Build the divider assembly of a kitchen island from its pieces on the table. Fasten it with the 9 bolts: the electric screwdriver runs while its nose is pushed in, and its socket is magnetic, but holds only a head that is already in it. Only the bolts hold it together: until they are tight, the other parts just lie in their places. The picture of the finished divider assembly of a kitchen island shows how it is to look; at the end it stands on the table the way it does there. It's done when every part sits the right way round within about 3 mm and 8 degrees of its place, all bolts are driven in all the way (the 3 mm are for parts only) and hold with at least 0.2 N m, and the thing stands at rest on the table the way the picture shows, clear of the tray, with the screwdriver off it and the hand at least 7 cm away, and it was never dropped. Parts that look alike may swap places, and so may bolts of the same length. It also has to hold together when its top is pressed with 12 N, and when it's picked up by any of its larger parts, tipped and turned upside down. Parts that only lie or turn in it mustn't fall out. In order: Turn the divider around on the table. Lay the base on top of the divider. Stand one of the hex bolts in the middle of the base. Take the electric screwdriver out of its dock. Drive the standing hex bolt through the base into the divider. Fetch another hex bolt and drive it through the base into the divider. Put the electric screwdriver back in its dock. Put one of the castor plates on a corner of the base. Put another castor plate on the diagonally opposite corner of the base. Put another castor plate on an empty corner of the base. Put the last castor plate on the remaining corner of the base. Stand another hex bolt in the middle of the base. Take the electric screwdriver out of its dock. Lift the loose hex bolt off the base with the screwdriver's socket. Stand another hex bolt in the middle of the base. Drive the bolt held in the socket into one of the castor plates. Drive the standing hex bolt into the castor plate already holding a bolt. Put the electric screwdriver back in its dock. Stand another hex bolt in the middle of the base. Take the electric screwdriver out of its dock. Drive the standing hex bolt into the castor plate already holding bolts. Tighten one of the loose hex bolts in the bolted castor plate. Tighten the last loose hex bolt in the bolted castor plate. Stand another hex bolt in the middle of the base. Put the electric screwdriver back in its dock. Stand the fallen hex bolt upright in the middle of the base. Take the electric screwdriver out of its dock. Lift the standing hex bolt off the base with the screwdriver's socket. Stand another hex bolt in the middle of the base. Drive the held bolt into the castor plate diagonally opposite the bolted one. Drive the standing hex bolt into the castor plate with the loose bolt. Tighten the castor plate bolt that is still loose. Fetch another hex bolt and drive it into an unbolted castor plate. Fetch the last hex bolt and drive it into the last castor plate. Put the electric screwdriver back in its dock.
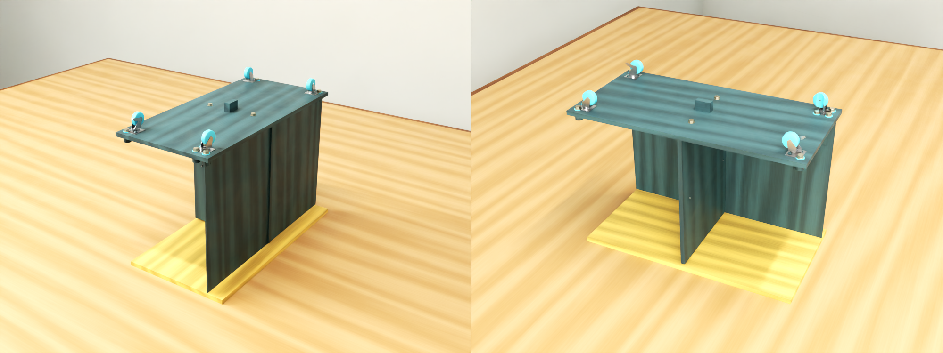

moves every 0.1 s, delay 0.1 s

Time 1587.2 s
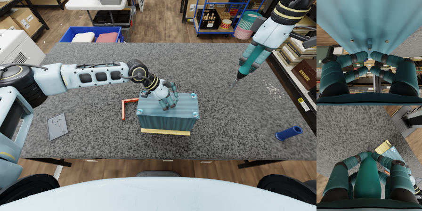C558 R571568333505600498430502429007t521489628i519512629m481507628r481490628e615538274 L519617329567574497506499600004t519510609i519490609m481490609r481510609e412559300 E500558

L503490498501500515500i500499500m500499500
L506494499502500520500
L508496499502500522500t500501500r500501500e539471513
Re499502502 L508498499502500524500
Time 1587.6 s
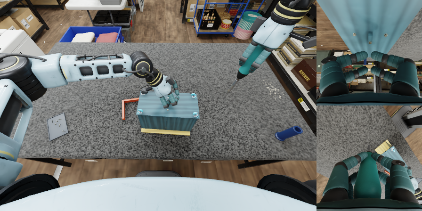C558 R571568333505600498430502429007t521489628i519512629m481507628r481490628e615538274 L519614329557582497506499600005t519511609i519489609m481490610r481511609e416552302 E500558

L508498498502500524500i500499500m500499500e547474509
Re498505502 L508499498502500524500
L507498498502500523500t500501500r500501500
L506498498502500520500
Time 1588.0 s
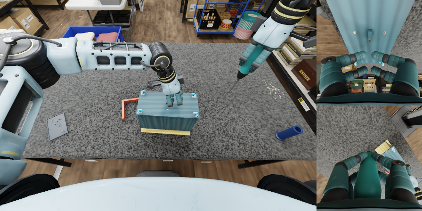C558 R571567333505600498430502429007t521489628i519512629m481507628r481490628e615538275 L521613329535594498507499600007t519511609i519488609m481489610r481511609e430543306 E500558

L505498498502500515500
hold
L500499499501500505500
hold
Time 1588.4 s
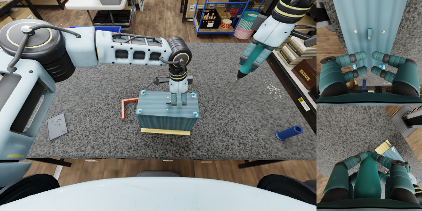C558 R571567333505600498430502429007t521489628i519512629m481507627r481490628e614538274 L521613329516599500507499600008t519512609i519488609m481488610r481512610e441539306 E500558

hold
hold
hold
hold
hold
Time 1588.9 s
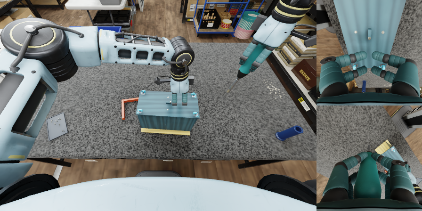C558 R571567333505600498430502429007t521489628i519512629m481507627r481490628e615538274 L522613329514599500507499600008t519512609i519488609m481488610r481512610e442539306 E500558

L499499498
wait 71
R496498498 L497498499
R485499498 L488493499
R471499497 L477487500
R454500497 L463478501
